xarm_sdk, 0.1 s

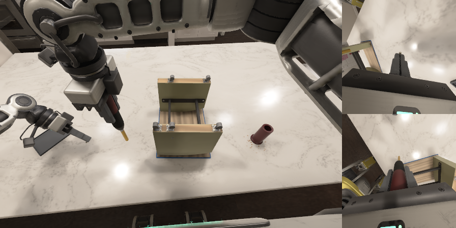R 342 125 1026, 0 0 -100, 99 -14 0, 30. L 390 295 817, -17 -64 -75, 45 63 -64, 2. Base. Head -4 53. Camera 114 -5 1307, 60 -4 -80, -7 -100 0
right.set_servo_cartesian([341.6, 124.6, 1026.2, 180.0, 0.0, 81.8])
right.set_gripper_position(231)
left.set_servo_cartesian([390.4, 295.2, 817.2, -139.6, 10.4, 153.0])
left.set_gripper_position(12)
base.move(0.0, 0.0, 0.0)
head.move(-3.9, 52.9)

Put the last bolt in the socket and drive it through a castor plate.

right.set_servo_cartesian([340.7, 125.7, 1025.2, 180.0, -0.1, 81.9])
right.set_gripper_position(154)
left.set_servo_cartesian([384.4, 274.4, 820.4, -132.9, 0.5, 164.7])
left.set_gripper_position(2)
base.move(0.1, 0.0, 0.0)
head.move(-3.9, 52.8)
